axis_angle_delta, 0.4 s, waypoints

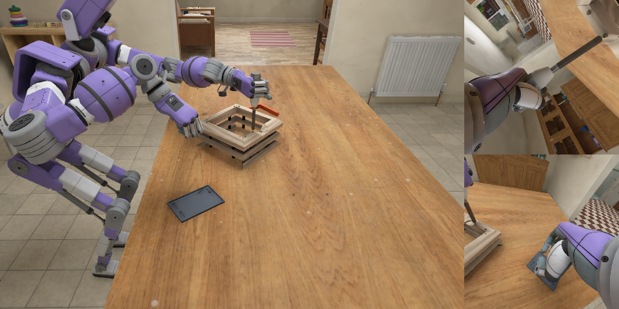R 502 -318 194, 12 23 -97, 80 -60 -5, 4, tips 18 34 106, 18 61 108, 7 44 74, -10 40 66. L 762 -147 263, 100 7 -6, -7 100 4, 0, tips 35 -63 103, 20 -37 69, 6 -36 68, -9 -33 63. Base. Camera 604 -1086 638, 2 83 -56, 100 -2 1

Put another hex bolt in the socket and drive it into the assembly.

right position: -0.1 0.2 -6.5; gripper: 0.2; thumb: 0.0 0.0 0.0; index: 0.0 0.0 0.0; middle: 0.0 0.0 0.0; ring: 0.0 0.0 0.0
left position: -5.6 8.1 10.4; rotation: -0.07 0.09 -0.99 5.4; thumb: -0.1 -0.2 -0.1; index: 0.1 -0.8 -1.1; middle: -0.1 -1.0 -1.0; ring: -0.1 -1.0 -1.2
